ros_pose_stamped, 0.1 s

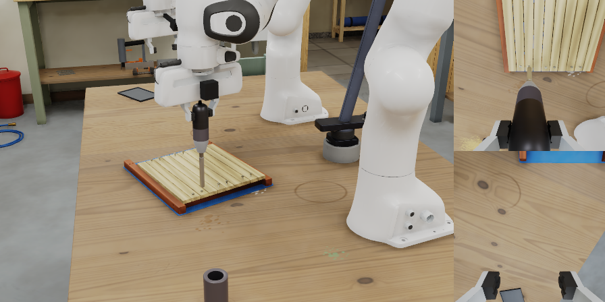R 440 -330 259, -5 14 -99, 93 36 0, 60. L 416 173 223, 1 0 -100, -93 -36 -1, 36. Camera 587 1299 625, -18 -90 -40, -98 21 -2
right_pose: {position: {x: 0.4399, y: -0.3305, z: 0.2588}, orientation: {x: -0.563, y: -0.823, z: -0.043, w: 0.062}}
right_gripper: {position: 0.0602}
left_pose: {position: {x: 0.4159, y: 0.1733, z: 0.2232}, orientation: {x: -0.824, y: 0.566, z: -0.003, w: 0.002}}
left_gripper: {position: 0.0359}

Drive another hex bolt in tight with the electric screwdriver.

right_pose: {position: {x: 0.4399, y: -0.3304, z: 0.2589}, orientation: {x: -0.563, y: -0.823, z: -0.043, w: 0.062}}
left_pose: {position: {x: 0.3916, y: 0.1639, z: 0.2362}, orientation: {x: -0.824, y: 0.566, z: -0.003, w: 0.002}}
left_gripper: {position: 0.0000}
